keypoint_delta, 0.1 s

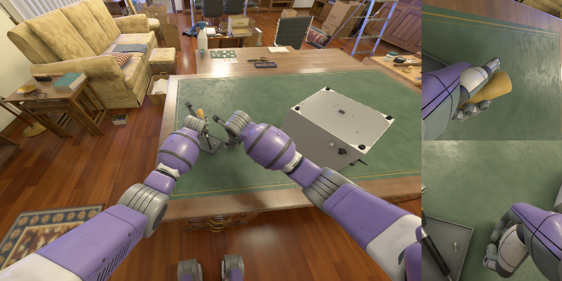R 79 535 375, -31 94 -10, 63 29 72, 2, tips 18 35 106, 18 59 108, 6 44 74, -10 41 66. L -8 488 526, 61 22 76, 57 -79 -23, 0, tips 66 -95 79, 21 -31 78, 5 -27 63, -11 -27 54. Base. Head -5 53. Camera 546, 0 79 61, 100 0 0

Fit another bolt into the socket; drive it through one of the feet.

R500500500503502503497500496t500500500i501500499m500500500r500500500 L501499496500500500500500500t498500501i500500494m500498498r500498497 B500500500
